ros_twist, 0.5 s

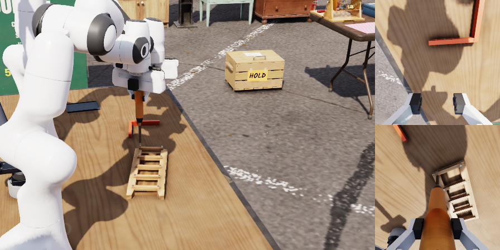R 427 152 242, 1 1 -100, 78 -63 0, 34. L 548 442 169, -1 -3 -100, -97 25 0, 40. Camera 111 -1511 940, 26 86 -43, 96 -28 2

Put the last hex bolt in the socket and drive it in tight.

right_twist: {linear: {x: 0.000, y: 0.000, z: 0.000}, angular: {x: 0.00, y: 0.00, z: 0.00}}
right_gripper: {position: 0.000}
left_twist: {linear: {x: 0.002, y: 0.004, z: 0.001}, angular: {x: 0.02, y: -0.01, z: 0.00}}
left_gripper: {position: 0.040}
